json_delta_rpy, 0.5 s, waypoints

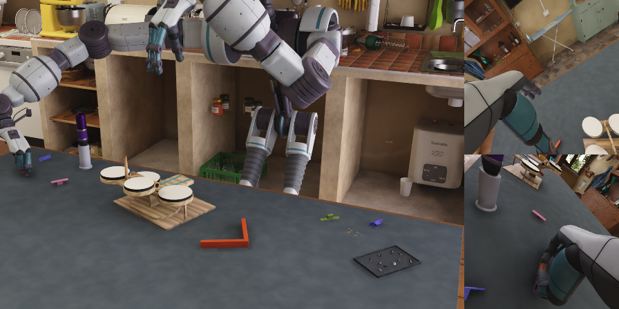R 653 -733 762, 0 0 -100, 53 85 0, 7, tips 24 39 133, 26 77 134, 8 54 84. L 807 -37 1257, 0 0 -100, -100 0 0, 119, tips 21 14 152, 30 -130 154, 6 -130 154. Base. Camera 2038 650 1547, -86 -35 -37, -38 93 0

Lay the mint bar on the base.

{"right": {"position": {"x": -0.7, "y": 0.1, "z": -0.6}, "grip": 0.01, "thumb": {"thumb_x": 0.0, "thumb_y": 3.4, "thumb_z": -0.8}, "index": {"index_x": 0.1, "index_y": -3.2, "index_z": 0.2}, "middle": {"middle_x": 0.0, "middle_y": 0.2, "middle_z": -1.3}}, "left": {"position": {"x": 0.1, "y": -0.5, "z": 0.5}, "rotation": {"roll": 0.0, "pitch": -0.2, "yaw": -0.1}, "index": {"index_x": 0.0, "index_y": 0.1, "index_z": 0.0}, "middle": {"middle_x": 0.0, "middle_y": 0.1, "middle_z": 0.0}}, "base": {"forward": 0.7, "left": 0.2, "turn_left": 0.0}}
